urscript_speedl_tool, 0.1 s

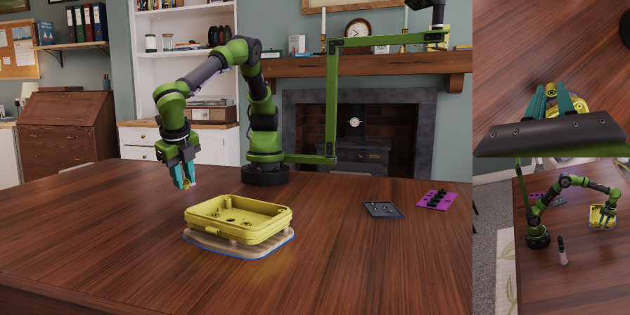R -135 237 901, 4 92 40, 74 -30 60, 25. Camera 343, 0 20 98, 100 2 0

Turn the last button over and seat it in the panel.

speedl(in_tool([-0.110, 0.019, -0.018, 0.21, -0.49, -0.44]), a=5)
rq_move(201)
